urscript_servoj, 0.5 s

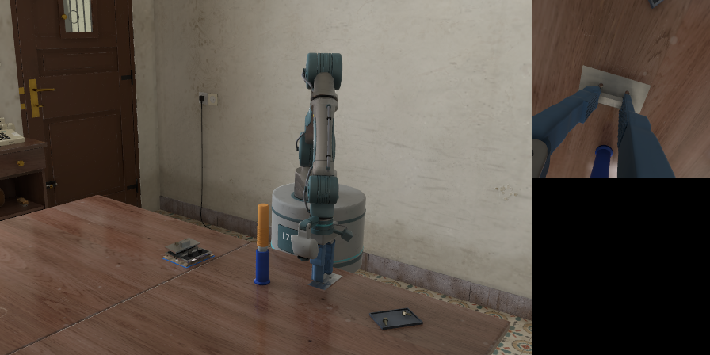R joints -32 38 108 -1 34 121, 478 277 826, 1 0 -100, 100 2 1, 34. Torso joints 142. Base. Camera 1751 979 1505, -79 -55 -27, -57 82 1
servoj([-0.5545, 0.6632, 1.8805, -0.0108, 0.5996, 2.1109])
rq_move(160)
set_torso([0.142])
set_base([0.000, 0.000, 0.0000])

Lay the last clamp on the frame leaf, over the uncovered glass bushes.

servoj([-0.3696, 0.7017, 1.7175, -0.0463, 0.7314, 1.9741])
rq_move(255)
set_base([0.000, 0.000, 0.0001])
